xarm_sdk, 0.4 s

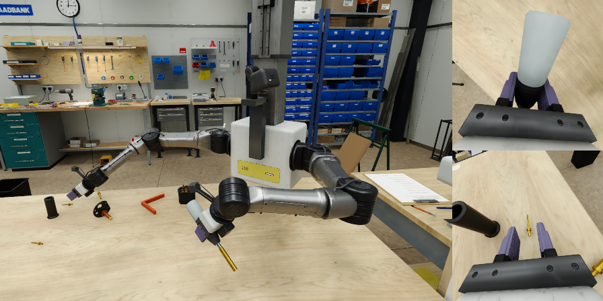R 508 -823 62, 43 -71 -56, -86 -52 0, 33. L 573 92 243, -10 -57 -82, -98 18 0, 37. Base. Camera 1063 489 689, -79 -53 -32, -56 83 -1
right.set_servo_cartesian([507.8, -823.0, 62.4, 179.6, -55.9, -58.5])
right.set_gripper_position(301)
left.set_servo_cartesian([573.2, 92.1, 243.0, -179.9, -35.1, -100.2])
left.set_gripper_position(339)
base.move(0.0, 0.0, 0.0)

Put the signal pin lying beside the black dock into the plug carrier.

right.set_servo_cartesian([519.7, -839.5, 33.0, 179.5, -55.9, -58.0])
right.set_gripper_position(210)
left.set_servo_cartesian([573.9, 92.6, 244.4, -179.9, -35.2, -100.2])
left.set_gripper_position(0)
base.move(0.1, 0.0, 0.0)
